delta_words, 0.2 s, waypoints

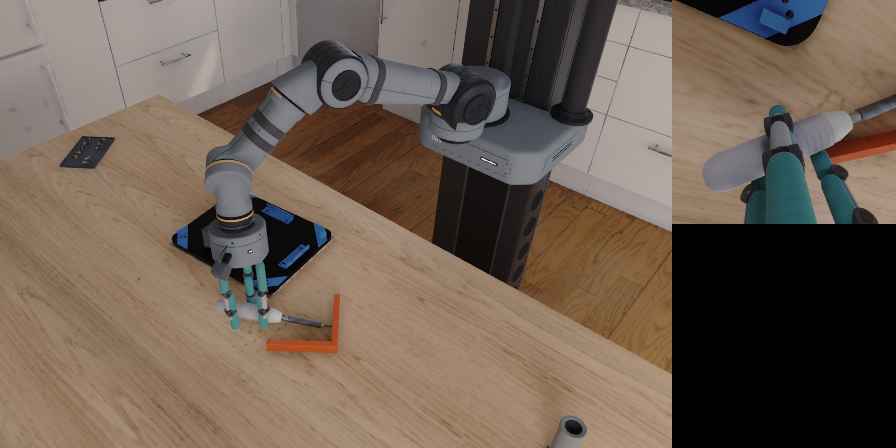R -168 855 755, 4 98 -20, 86 6 50, 45. Base. Camera 1651, 0 64 77, 100 0 0

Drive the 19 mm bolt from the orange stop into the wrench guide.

R left 2 up 1 near 1 tipaway 0 close 14
